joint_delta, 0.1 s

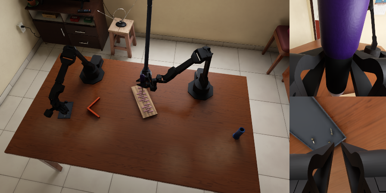R joints -9 20 94 4 65 15, 491 -526 61, 1 6 -100, 44 90 6, 13. L joints 69 6 126 -1 -42 1, 243 -15 222, 35 -94 1, -94 -35 0, 29. Camera 1114 200 1395, -54 -10 -83, -18 98 -1

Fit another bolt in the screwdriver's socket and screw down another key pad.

R457494514474493455500 L499500500497500501490
